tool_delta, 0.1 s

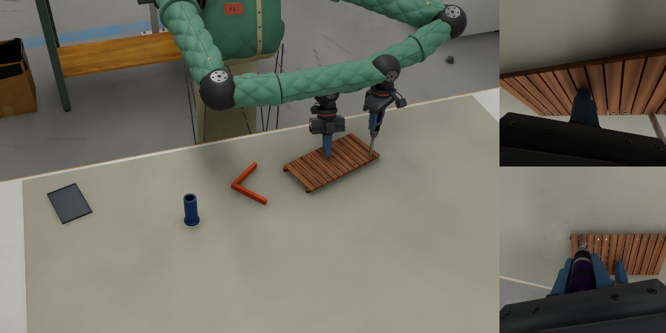R 412 1195 1503, 0 100 0, -67 0 -74, 29. L 270 1320 1504, 7 90 -42, 99 0 15, 0. Base. Camera 1357, 0 68 74, 100 -1 0

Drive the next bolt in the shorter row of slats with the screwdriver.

R500500504500500500490 L502500505500501500500 B500500500
